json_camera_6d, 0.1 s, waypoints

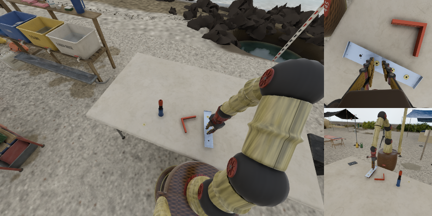R 351 164 916, -1 53 85, -34 -80 49, 26. Base. Camera 952, 0 -53 -85
{"arm": {"position": [0.351, 0.164, 0.916], "rotation": [-0.942, 0.281, -0.185, -0.336, -0.802, 0.494], "gripper": 0.026}, "base": [0.000, 0.000, 0.000]}

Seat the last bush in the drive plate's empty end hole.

{"arm": {"position": [0.249, 0.145, 0.923], "rotation": [-0.969, 0.182, -0.168, -0.243, -0.829, 0.503], "gripper": 0.026}, "base": [0.000, -0.001, 0.001]}
